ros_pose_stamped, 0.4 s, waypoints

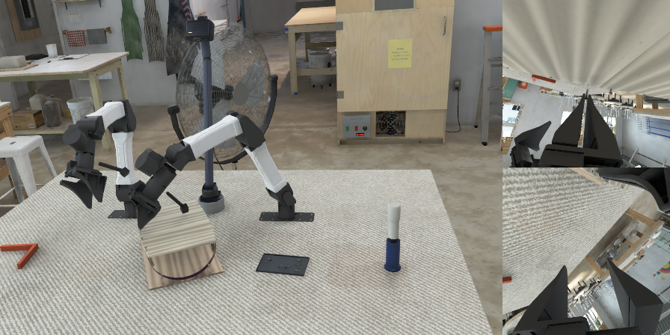R 409 -240 227, 70 12 -71, 37 78 50, 69. L 397 -106 143, 36 -63 -68, 87 49 0, 6. Camera 1657 535 852, -91 -20 -37, -18 98 -8
right_pose: {position: {x: 0.4086, y: -0.2402, z: 0.2273}, orientation: {x: 0.278, y: 0.881, z: 0.178, w: 0.340}}
right_gripper: {position: 0.0689}
left_pose: {position: {x: 0.3972, y: -0.1056, z: 0.1435}, orientation: {x: 0.461, y: 0.793, z: -0.200, w: 0.344}}
left_gripper: {position: 0.0062}

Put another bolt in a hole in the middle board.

right_pose: {position: {x: 0.4086, y: -0.2402, z: 0.2272}, orientation: {x: 0.278, y: 0.881, z: 0.177, w: 0.339}}
left_pose: {position: {x: 0.3954, y: -0.1059, z: 0.1350}, orientation: {x: 0.480, y: 0.781, z: -0.173, w: 0.359}}
left_gripper: {position: 0.0032}
